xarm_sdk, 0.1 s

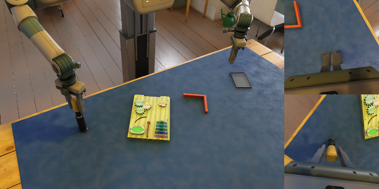R 397 -594 925, -1 2 -100, 82 57 0, 54. L 445 341 909, 0 0 -100, -87 50 0, 8. Base. Camera 1206 -673 1736, -64 34 -69, 47 88 0
right.set_servo_cartesian([397.3, -593.5, 924.9, 179.7, -1.2, 124.5])
right.set_gripper_position(360)
left.set_servo_cartesian([445.1, 340.8, 908.7, -180.0, -0.2, -119.9])
left.set_gripper_position(56)
base.move(0.0, 0.0, 0.0)

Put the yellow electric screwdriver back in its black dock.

right.set_servo_cartesian([397.4, -593.7, 924.7, 179.7, -1.0, 124.5])
right.set_gripper_position(412)
left.set_servo_cartesian([445.2, 340.8, 908.6, -180.0, -0.3, -119.9])
left.set_gripper_position(61)
